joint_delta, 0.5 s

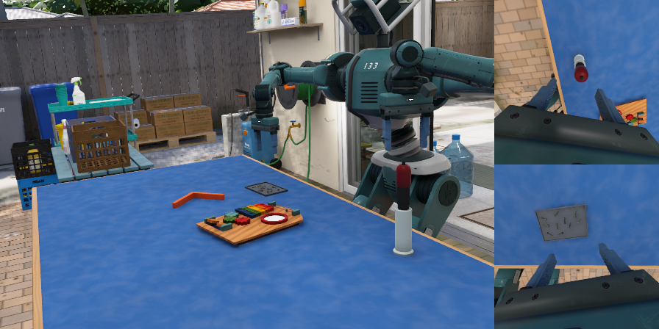R joints 101 76 -110 131 -94 82 41, 329 -296 142, 0 0 -100, 23 -97 0, 81. L joints 93 96 -74 120 -80 107 96, 302 433 269, 0 0 -100, 94 -34 0, 74. Torso joints 369. Base. Camera 1083 1354 520, -37 -90 -23, -92 39 -7

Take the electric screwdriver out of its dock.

L464500469493466441486485
